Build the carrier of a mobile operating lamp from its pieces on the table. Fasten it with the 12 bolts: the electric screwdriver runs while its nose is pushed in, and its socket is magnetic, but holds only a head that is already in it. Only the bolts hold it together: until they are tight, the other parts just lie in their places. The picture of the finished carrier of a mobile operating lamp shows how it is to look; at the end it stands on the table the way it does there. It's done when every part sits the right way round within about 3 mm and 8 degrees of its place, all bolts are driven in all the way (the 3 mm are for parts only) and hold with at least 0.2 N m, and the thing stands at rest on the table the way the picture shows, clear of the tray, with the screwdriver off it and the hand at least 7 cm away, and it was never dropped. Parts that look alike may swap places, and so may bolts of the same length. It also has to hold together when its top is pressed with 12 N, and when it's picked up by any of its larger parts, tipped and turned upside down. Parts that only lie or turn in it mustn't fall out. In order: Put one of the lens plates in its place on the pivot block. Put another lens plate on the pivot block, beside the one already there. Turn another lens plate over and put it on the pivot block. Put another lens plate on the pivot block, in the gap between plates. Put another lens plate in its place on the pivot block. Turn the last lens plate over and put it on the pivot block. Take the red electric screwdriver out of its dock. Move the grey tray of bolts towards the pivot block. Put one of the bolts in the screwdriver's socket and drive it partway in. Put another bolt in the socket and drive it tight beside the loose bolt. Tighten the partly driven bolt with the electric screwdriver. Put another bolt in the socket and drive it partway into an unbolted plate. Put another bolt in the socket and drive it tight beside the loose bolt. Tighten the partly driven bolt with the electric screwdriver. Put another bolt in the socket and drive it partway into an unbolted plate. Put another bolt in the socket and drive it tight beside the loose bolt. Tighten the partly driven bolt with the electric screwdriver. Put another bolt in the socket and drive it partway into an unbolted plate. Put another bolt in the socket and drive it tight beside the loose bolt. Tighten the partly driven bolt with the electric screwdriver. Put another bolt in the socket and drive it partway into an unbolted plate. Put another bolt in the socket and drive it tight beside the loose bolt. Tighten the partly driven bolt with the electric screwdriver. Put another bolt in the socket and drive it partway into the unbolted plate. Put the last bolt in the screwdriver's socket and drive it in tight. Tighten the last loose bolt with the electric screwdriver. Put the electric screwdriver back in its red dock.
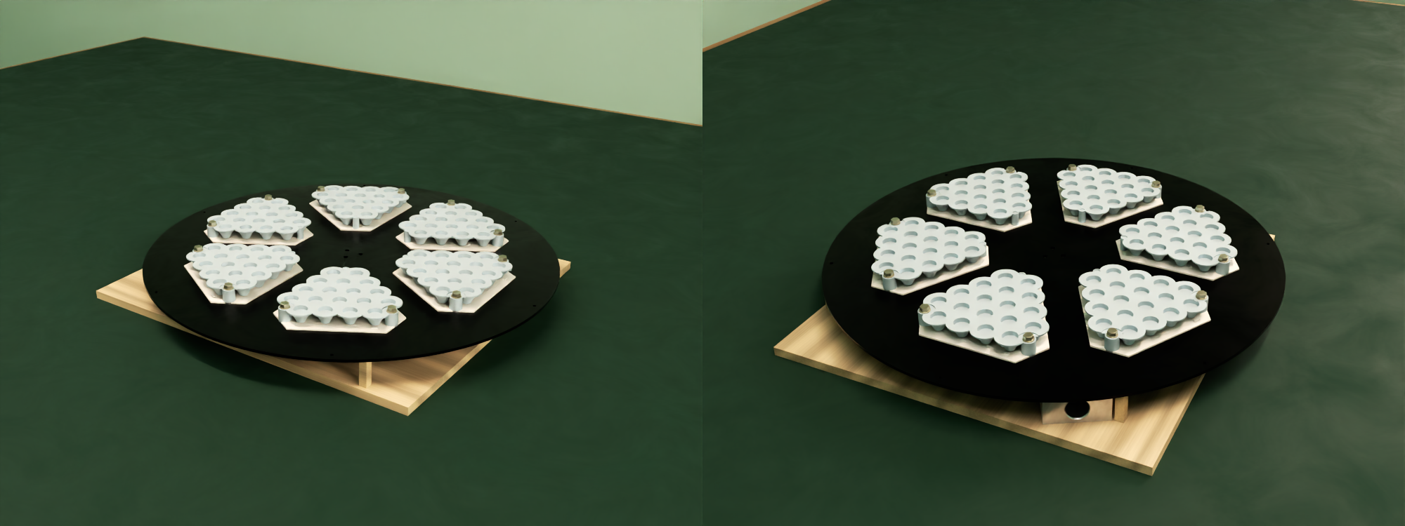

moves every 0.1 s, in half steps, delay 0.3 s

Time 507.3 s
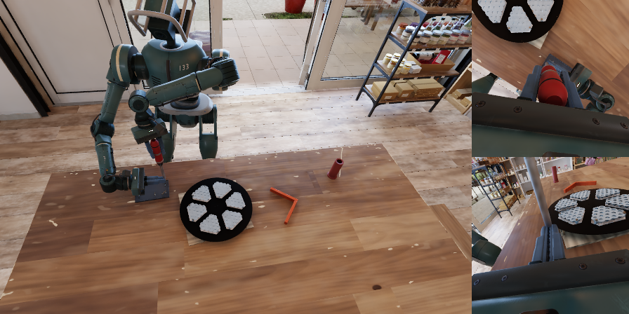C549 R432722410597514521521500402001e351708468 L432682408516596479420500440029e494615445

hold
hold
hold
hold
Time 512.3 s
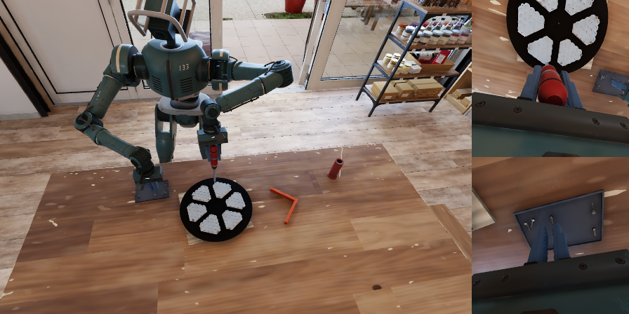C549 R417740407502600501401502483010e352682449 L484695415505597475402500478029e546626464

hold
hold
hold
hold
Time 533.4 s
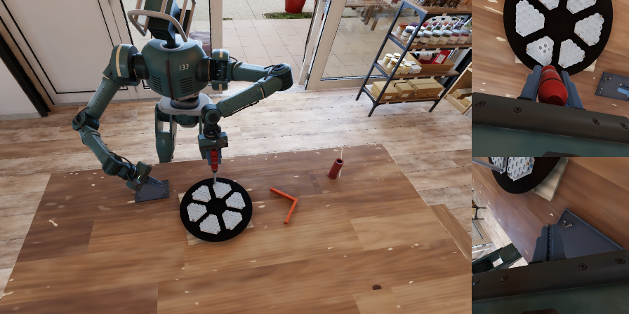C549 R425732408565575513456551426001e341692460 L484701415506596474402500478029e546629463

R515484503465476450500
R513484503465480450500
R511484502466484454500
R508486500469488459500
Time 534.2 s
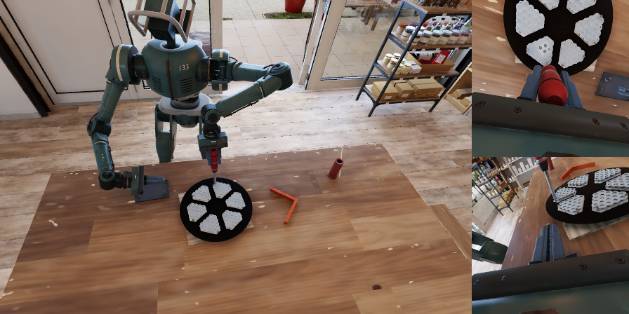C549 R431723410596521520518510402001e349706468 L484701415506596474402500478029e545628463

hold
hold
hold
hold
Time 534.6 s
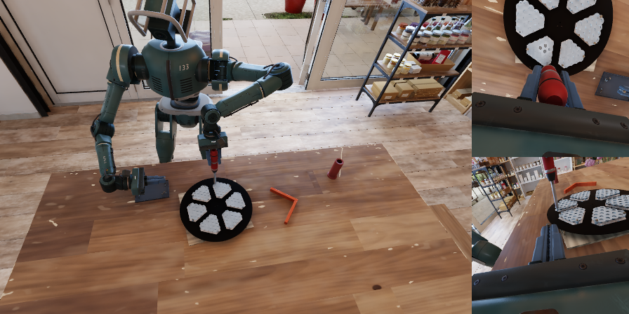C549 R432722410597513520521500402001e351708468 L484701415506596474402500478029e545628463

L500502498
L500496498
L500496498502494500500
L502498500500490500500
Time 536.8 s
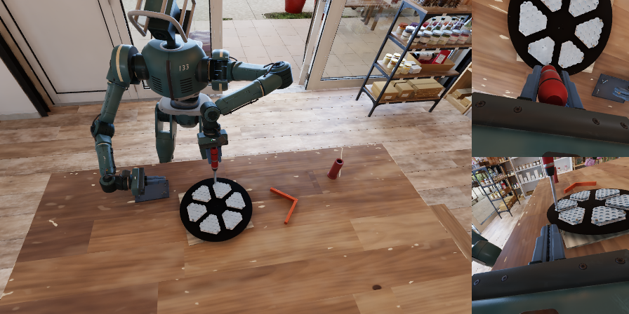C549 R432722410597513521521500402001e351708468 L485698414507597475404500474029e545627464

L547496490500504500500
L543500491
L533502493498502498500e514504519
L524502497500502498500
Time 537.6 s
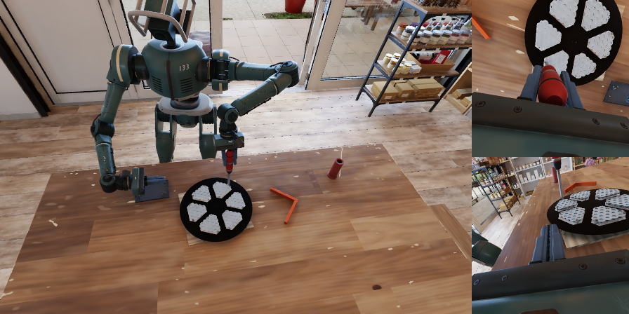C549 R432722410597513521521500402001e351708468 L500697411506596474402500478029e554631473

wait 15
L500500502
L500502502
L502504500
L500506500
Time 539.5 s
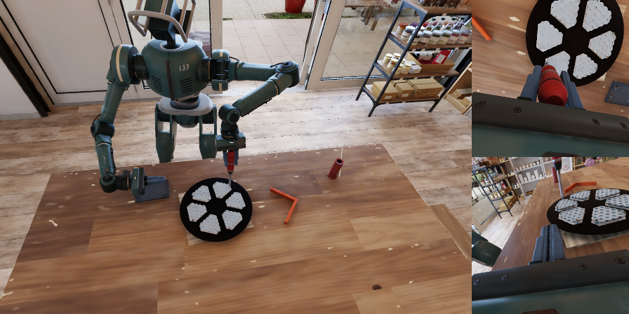C549 R432722410597513521521500402001e351708468 L501697411506596474402500478029e554631473

L500504500
L500502500
L500502500
hold
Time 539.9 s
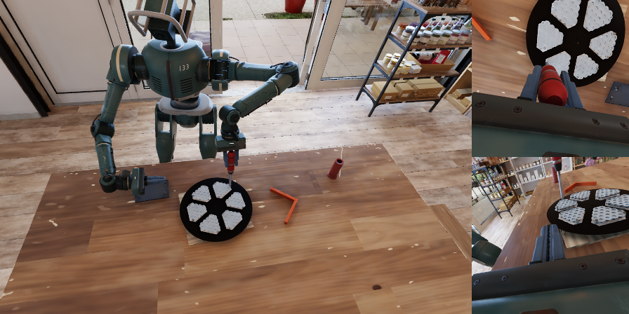C549 R432722410597513521521500402001e351708468 L501698411506596474402500478029e554632473

hold
L500502500
hold
hold
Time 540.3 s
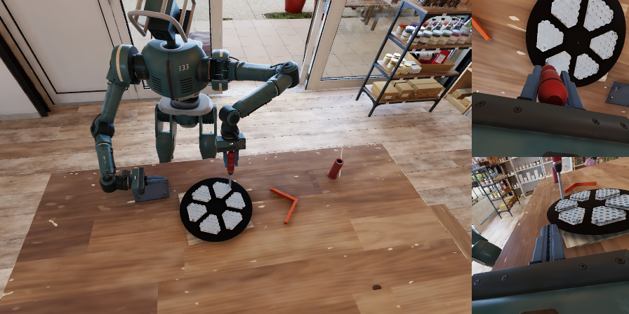C549 R432722410597513521521500402001e351708468 L501699411506596474402500478029e554632473

hold
hold
hold
hold
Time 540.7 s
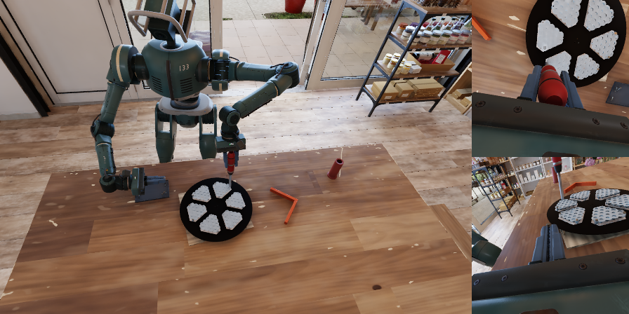C549 R432722410597513521521500402001e351708468 L501699411506596474402500478029e555632473

hold
hold
hold
hold
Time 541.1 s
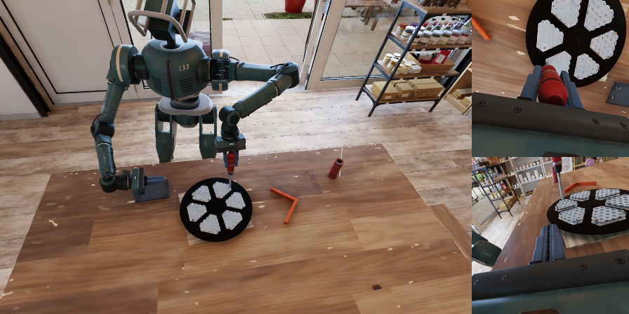C549 R432722410597513521521500402001e351708468 L501699411506596474402500478029e554632473

hold
L500502502
L500504502
L500506502
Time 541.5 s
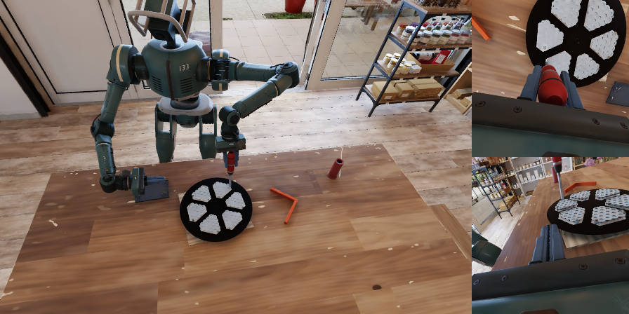C549 R432722410597513521521500402001e351708468 L501699411506596474402500478029e554632473

hold
L502508502
L502510502
L500510502
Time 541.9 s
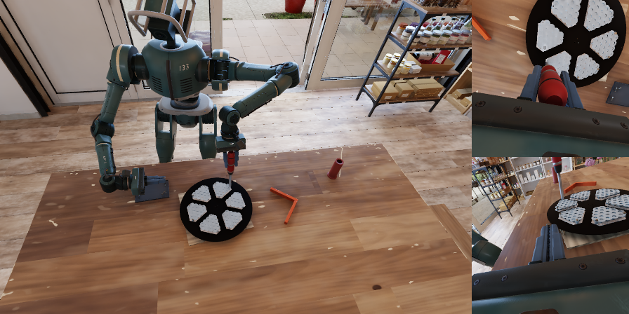C549 R432722410597513521521500402001e351708468 L501699411506596474402500478029e555632473

L500512502
hold
L500510502
hold
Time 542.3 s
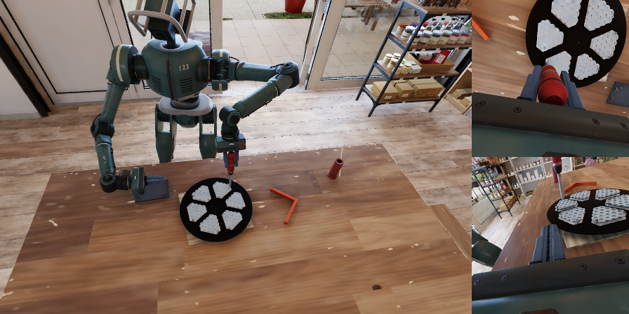C549 R432722410597513521521500402001e351708468 L501700411506596474402500478029e555632473

hold
hold
hold
L500510500
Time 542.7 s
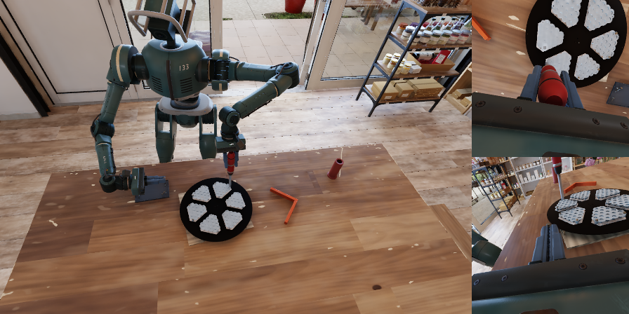C549 R432722410597513521521500402001e351708468 L501700411506596473402500478029e555633473

hold
hold
hold
L502510502
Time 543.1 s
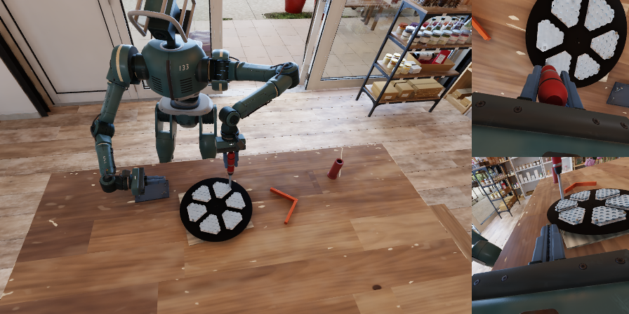C549 R432722410597513521521500402001e351708468 L501700411506596474402500478029e555633473

hold
L500510500
hold
L500510502
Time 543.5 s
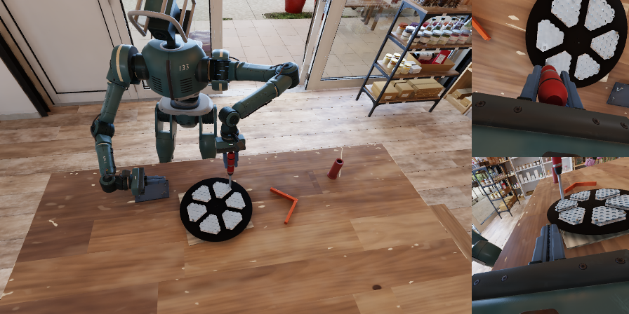C549 R432722410597513521521500402001e351708468 L501700411506596474402500478029e555633473

hold
hold
L502510502
hold
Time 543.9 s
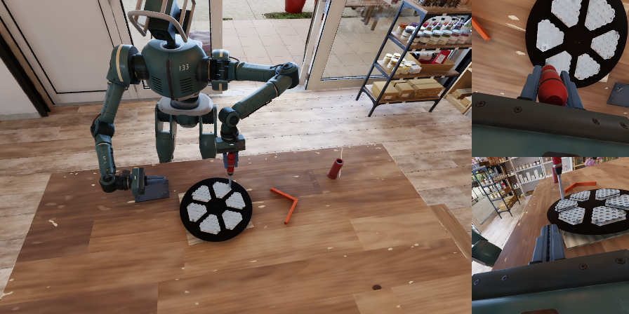C549 R432722410597513521521500402001e351708468 L501701411506596474402500478029e555633473

hold
hold
hold
hold
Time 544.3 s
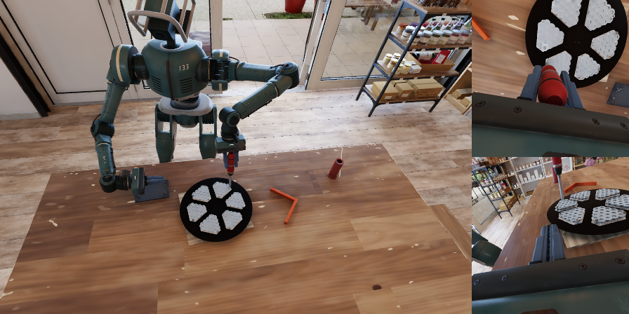C549 R432722410597513521521500402001e351708468 L501701411506596474402500478029e555633473

L500510500
hold
hold
L502510502
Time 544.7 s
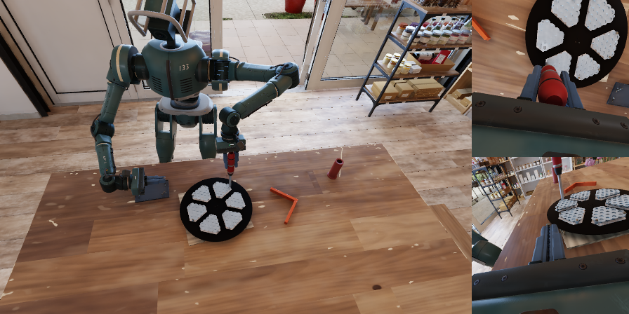C549 R432722410597513521521500402001e351708468 L501701411506596474402500478029e555633473

hold
hold
hold
hold
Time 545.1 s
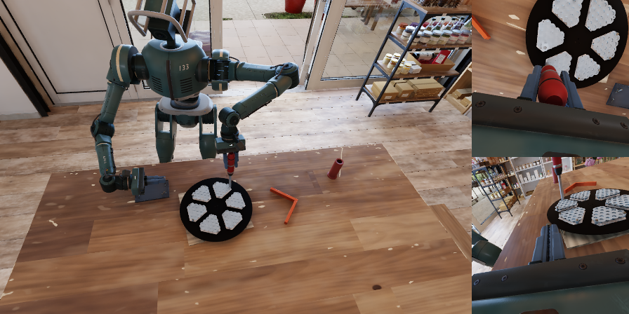C549 R432722410597513521521500402001e351708468 L501701411506596474403500477029e555633473

L500508502
L500502502
L500498500
L500498500500494500500
L500500500500490500500
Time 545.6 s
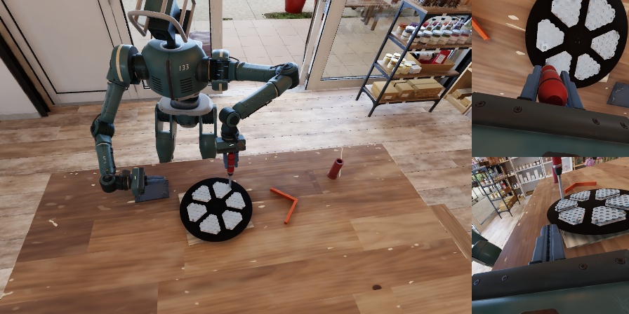C549 R432722410597513521521500402001e351708468 L501701411506596474402500478029e555633473

L500496500500492500500
L500494500
L500490500500500500500
L500488498
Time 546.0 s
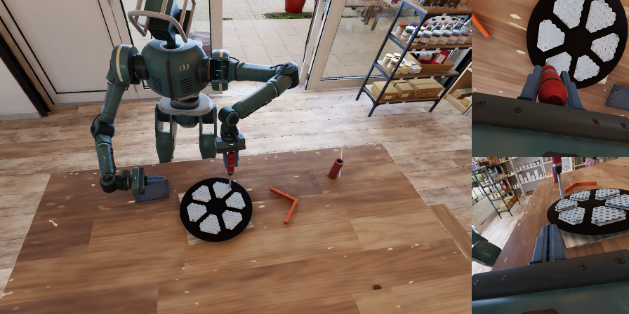C549 R432722410597513521521500402001e351708468 L501700411507596474404500474029e554632473

L502492500
L502496500
L500498500
hold
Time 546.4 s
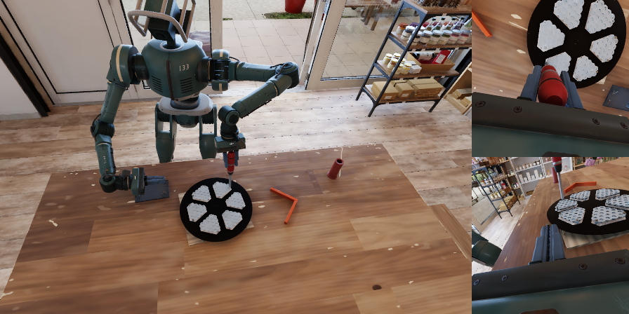C549 R432722410597513521521500402001e351708468 L501699411507596474404500473029e554632472

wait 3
L500496500
L498492502
L496484501
L489474498500502500500
L475468497500506500500
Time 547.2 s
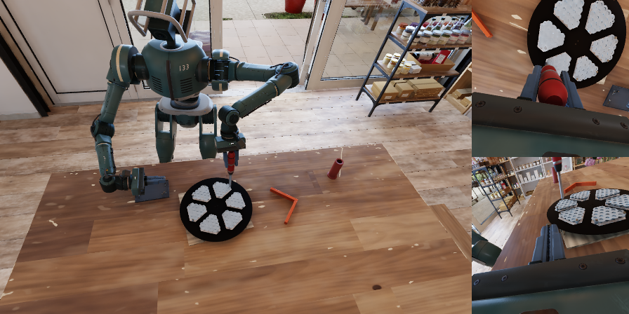C549 R432722410597513521521500402001e351708468 L501699411507596474404500473029e554632473

L458468496500512500500e477474480
L442470496502516500500
L425472493502520500500
L415476493500524500500
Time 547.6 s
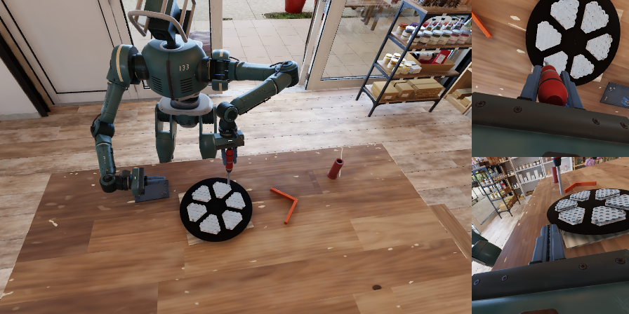C549 R432722410597513521521500402001e351708468 L498694410506596474403500475029e553630472

L411478496500524502500e449476460
L408480499500524502500
L403480494500526500500
L400480492500526500500
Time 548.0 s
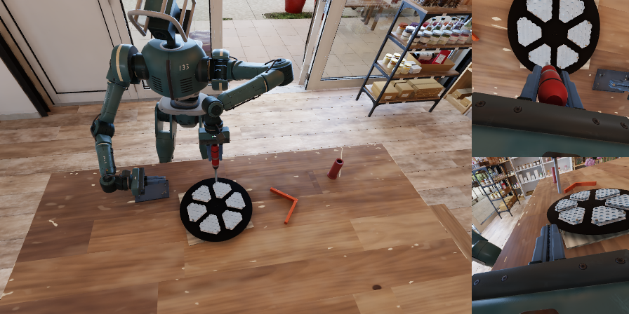C549 R432723410597513521521500402001e351708468 L483688409503597474401501490029e544624464

L405478493500526500500e431482465
L409476495498526502500
L409474496498524502500
L416478497498522500500
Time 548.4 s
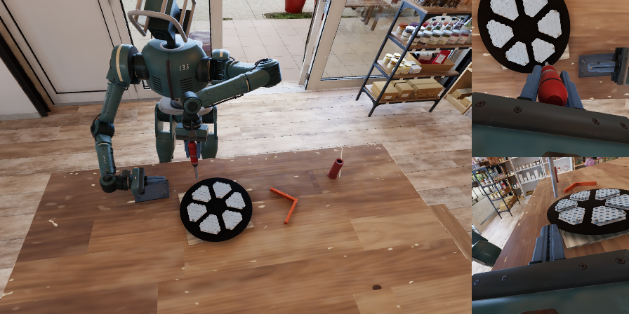C549 R432722410597513521521500402001e351708468 L462684409498597475400500509029e530620454

L422484496498522500500
L432490498498518500500e448496484
L449500498498514500500
L467506499498510500500
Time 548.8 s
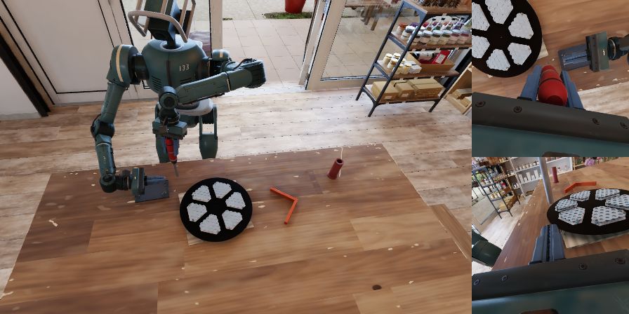C549 R432722410597513521521500402001e351708468 L442679408493597475404500527029e516618449

L485508499
L498504500
hold
hold
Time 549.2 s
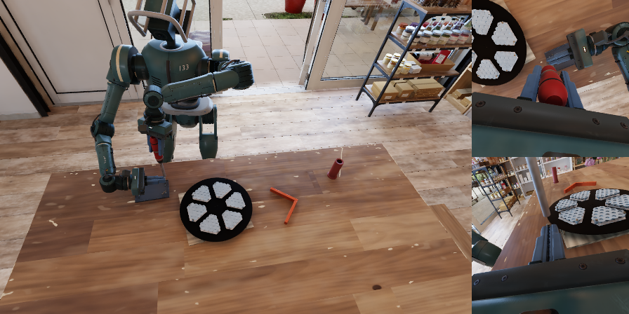C549 R432722410597513521521500402001e351708468 L430679408490596475408500538029e507618446

hold
hold
hold
hold
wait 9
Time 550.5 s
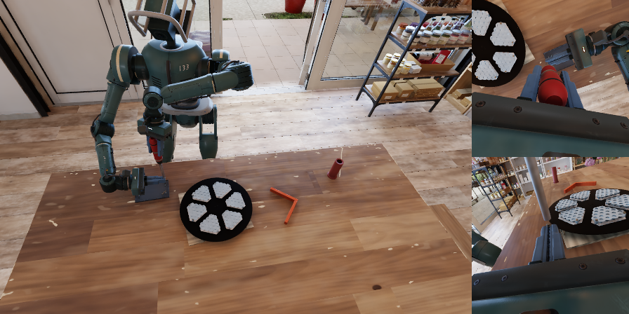C549 R432722410597513521521500402001e351708468 L430680408490596475408500538029e507618445

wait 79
L500504500
L498510500502500500500
L498512500
L500510500
L502506500500480500500
R500496500 L504502501500454500500
L504500501500440500500e473476506
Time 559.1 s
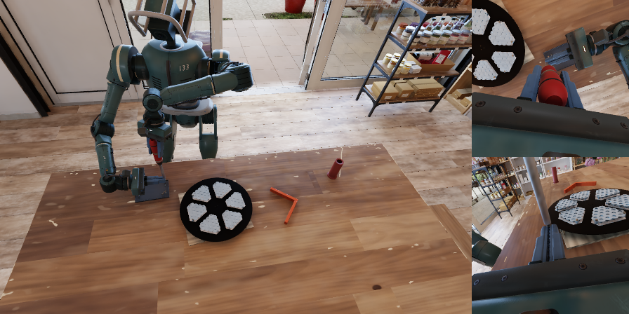C549 R432722410597513521521500402001e351708468 L430681408490597476408500538029e506619445

L504502501500436500500
L504502501500436500500
L504502501500436500500
L502500502500436500500
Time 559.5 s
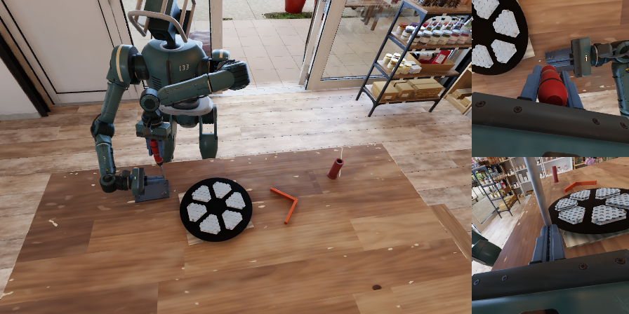C549 R432723410597514521521501402001e351708468 L430682408497597474401500511029e503617445

L502500502500436500500
L503502504500436500500e468490505
L505502503500438500500
L503502504500456500500
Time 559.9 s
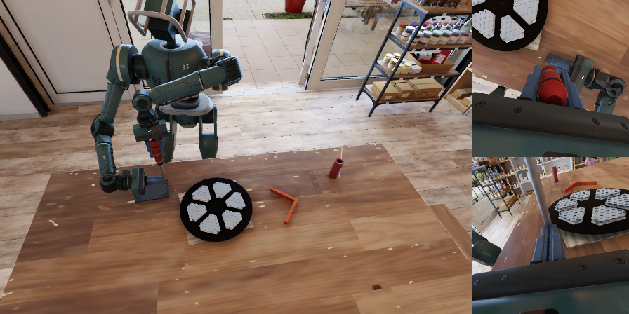C549 R432723410597513521521500402001e351708468 L431682408510597476407500462029e496614446

L502502502500482500500
L500502500500496500500
hold
hold
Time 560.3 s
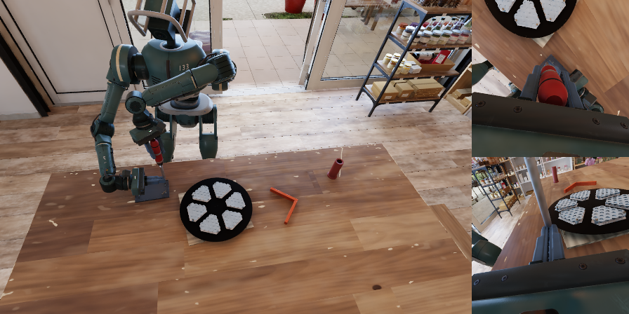C549 R432723410597513521521500402000e351708468 L432682408519596482431500427029e490613447

hold
hold
R500498500
hold
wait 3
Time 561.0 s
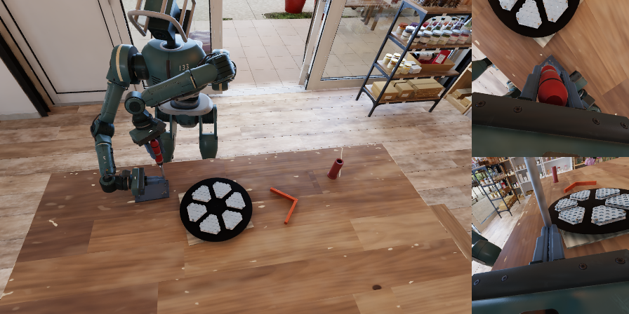C549 R432723410597514521521500402000e351708468 L432683408520596482433500426029e489613447

hold
hold
R500498500500500500514
R500498500500500500508
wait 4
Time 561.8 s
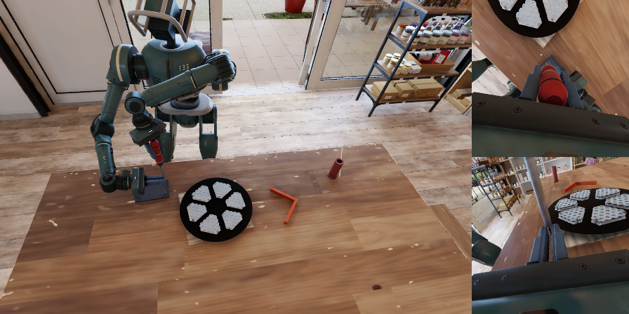C549 R432723410597514521521500402006e351708468 L432683408520596482433500426029e489613447

hold
L500500500
L500498500
hold
L498496502
R496500499 L498490502
R489500498498498500503 L500484500
R483502497493498504500 L509476492500502502500
R479504496484496510500 L517476482500506502500
R476508495473494516500 L530484467500514500500
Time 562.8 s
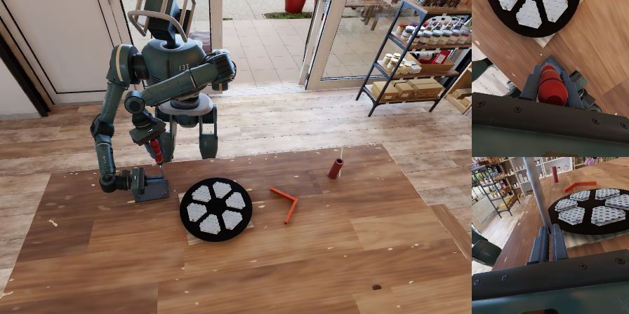C549 R431722409597513521521500402006e351708468 L432682409520596482432500426029e489612447

R476512493464492522500 L541496451500520500500
R476516493455486528500 L556508437500522500500
R476520491449482531500 L565514431500526500500
R476520491449480531500 L567516429500528500500
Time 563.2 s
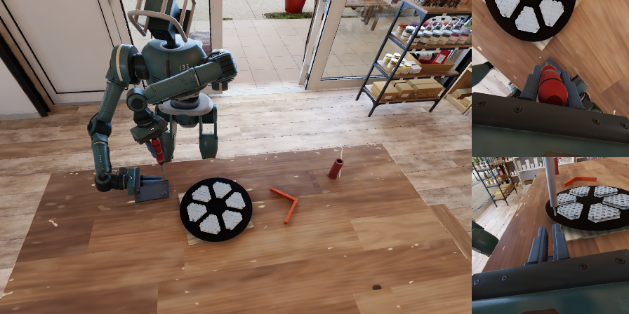C549 R427723409595523521524490403009e348705467 L436678404518597481429500430029e493612447

R474518491453478530500 L565516429500526500500e533526493
R474514491458474531500 L564518427500526500500
R471514490458470531500 L564520427500528500500
R471514490458466533500 L566522427498528500500
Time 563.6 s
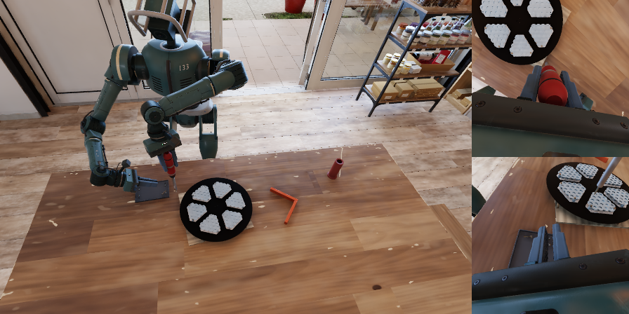C549 R422727407584551519541464416009e343700465 L449681389514597479417500445029e502618445

R470514492460464535500 L565522431498528500500
R470514492464464534500 L555524441498524498500
R471514490469464535500 L541526453498518498500
R471512488472462534500 L524526468500512500500
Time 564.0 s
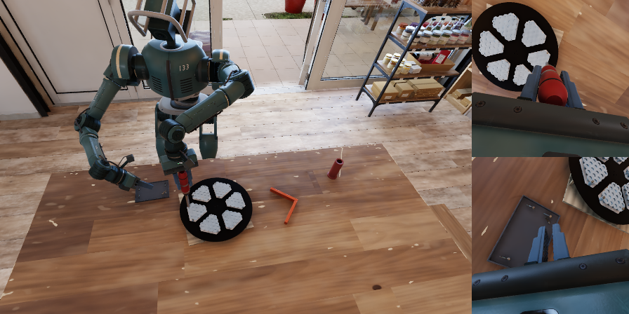C549 R416731405565575515567454442009e341694461 L463685373509597477407500463029e508625442

R469512488475458536500 L511526483500508500500
R467512489477456537500 L503520493
R469510490479456537500 L502512500
R476512493484462532500 L500504502
